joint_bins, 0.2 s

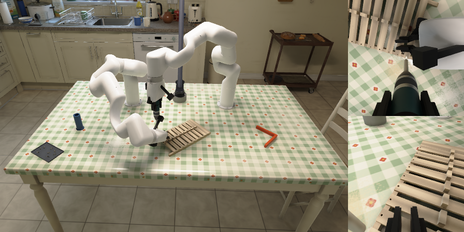R joints -17 63 45 82 4 90 -130, 470 -81 54, -77 39 -50, 45 89 0, 11. L joints 43 24 7 85 -2 71 108, 446 -118 228, -1 0 -100, 84 -54 -1, 34. Camera 1507 12 891, -82 -3 -57, -4 100 1

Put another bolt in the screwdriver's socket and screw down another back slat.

128 127 129 127 129 130 129 32 128 128 128 128 128 128 128 1
